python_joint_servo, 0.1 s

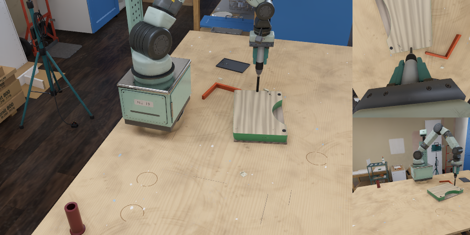R joints -63 39 -30 109 28 40 -85, 352 268 955, 0 0 -100, -98 -20 0, 32. Camera 557 -1236 1749, -30 76 -58, 94 34 -5
arm.servo_j([-1.097, 0.675, -0.517, 1.901, 0.493, 0.698, -1.487])
arm.gripper.move(0.032)

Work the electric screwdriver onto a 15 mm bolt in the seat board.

arm.servo_j([-0.980, 0.641, -0.363, 1.908, 0.363, 0.654, -1.880])
arm.gripper.move(0.000)
